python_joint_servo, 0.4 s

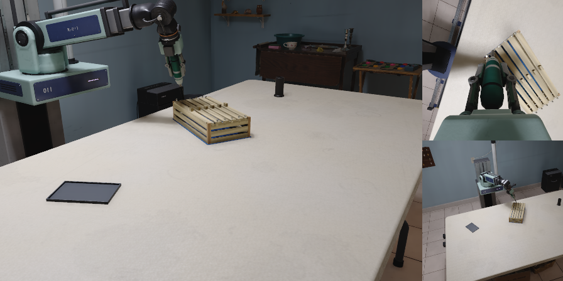R joints -16 100 21 21 25 -100 85, 498 230 189, -12 39 -91, 91 41 6, 30. Torso joints 580. Base. Camera 1405 -873 449, -53 77 -35, 82 57 -1
arm.servo_j([-0.283, 1.743, 0.021, 0.021, 0.429, -1.737, 1.487])
arm.gripper.move(0.030)
torso.move(0.580)
base.move(0.000, 0.000, 0.000)

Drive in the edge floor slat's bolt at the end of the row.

arm.servo_j([-0.307, 1.773, 0.022, 0.022, 0.387, -1.756, 1.513])
arm.gripper.move(0.000)
